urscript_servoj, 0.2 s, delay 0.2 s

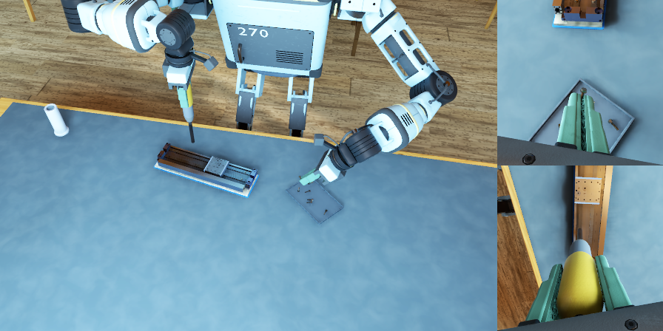R joints 121 45 -85 121 -81 97 -18, 412 -178 264, 0 -1 -100, 100 8 -1, 34. L joints 63 49 -51 103 -92 65 -72, 473 168 66, 4 -63 -78, -94 23 -23, 2. Torso joints 427. Base. Camera 1236 161 1013, -63 -13 -76, -19 98 -1
servoj([2.1182, 0.7839, -1.4783, 2.1033, -1.4058, 1.6873, -0.3190]) # right
rq_move(175) # right
servoj([1.1039, 0.8516, -0.8982, 1.7995, -1.6097, 1.1426, -1.2510]) # left
rq_move(251) # left
set_torso([0.427])
set_base([0.000, 0.000, 0.0000])

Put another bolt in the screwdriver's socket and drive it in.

servoj([2.1772, 0.4826, -1.4721, 1.8866, -1.3652, 1.6961, -0.2270]) # right
rq_move(254) # right
servoj([0.8855, 0.8154, -0.7153, 1.7406, -1.1999, 0.9696, -1.3866]) # left
rq_move(255) # left
set_torso([0.425])
